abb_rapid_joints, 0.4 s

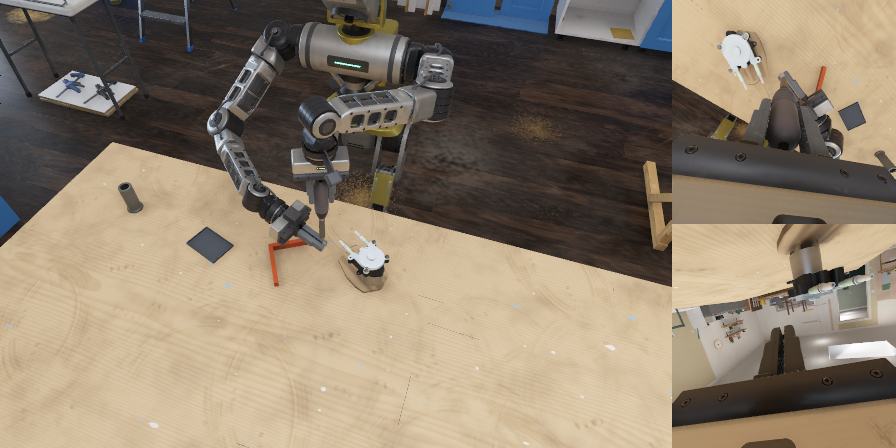R joints 54 22 -66 74 -59 31 -69, 549 74 129, 25 94 -25, -97 26 0, 4. L joints 107 11 -90 51 -78 103 -114, 555 84 309, -1 -1 -100, 41 -91 1, 32. Torso joints 370. Base. Camera 1172 332 1002, -61 -21 -76, -32 95 -1
T_ROB_R: MoveAbsJ [53.7,21.6,-66.2,73.8,-59.3,31.2,-69.2], vmax, fine, tool0;
T_ROB_R: g_MoveTo 3.6;
T_ROB_L: MoveAbsJ [107.1,10.6,-90.3,50.9,-77.8,102.6,-114.0], vmax, fine, tool0;
T_ROB_L: g_MoveTo 32.0;
Set_torso [369.6];
Set_base [0.0,0.0,0.0];

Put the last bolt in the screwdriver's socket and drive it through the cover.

T_ROB_R: MoveAbsJ [54.3,22.1,-66.2,74.0,-59.2,31.7,-68.7], vmax, fine, tool0;
T_ROB_R: g_MoveTo 0.4;
T_ROB_L: MoveAbsJ [107.2,10.6,-90.3,50.9,-77.8,102.6,-114.0], vmax, fine, tool0;
T_ROB_L: g_MoveTo 22.0;
